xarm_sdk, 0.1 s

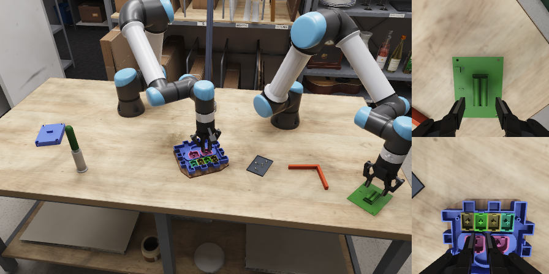R 443 56 96, -1 3 -100, 46 -89 -3, 17. L 563 716 71, -1 -1 -100, 67 74 -1, 52. Camera 1449 198 917, -79 -11 -60, -14 99 0
right.set_servo_cartesian([443.0, 55.9, 96.0, -178.4, -0.2, 27.2])
right.set_gripper_position(173)
left.set_servo_cartesian([562.8, 716.3, 71.2, -179.3, 0.0, 137.6])
left.set_gripper_position(518)

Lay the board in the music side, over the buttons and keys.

right.set_servo_cartesian([443.2, 55.0, 104.0, -178.4, -0.1, 27.2])
left.set_servo_cartesian([562.8, 716.3, 71.3, -179.3, 0.0, 137.6])
